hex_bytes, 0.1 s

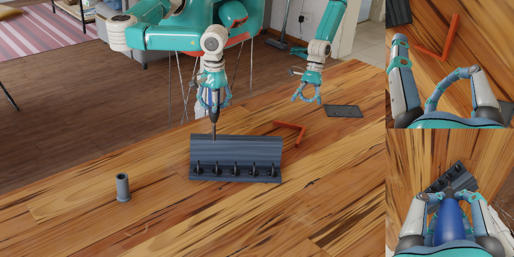R 64 659 1159, 2 100 2, -3 -2 100, 28, tips 0 -20 123, 20 0 122, 0 21 123, -22 0 122. L 448 845 1507, -19 91 -37, -62 18 76, 0, tips 0 5 108, 89 0 114, 0 -4 108, -88 0 115. Base. Camera 1702, 0 54 84, 100 0 0

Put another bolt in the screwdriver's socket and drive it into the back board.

8098038EE81080B7F8E518008008008008008008008008008008008006F17E07FC79F7668B7F6F800800800800800800800800800800800800800800800
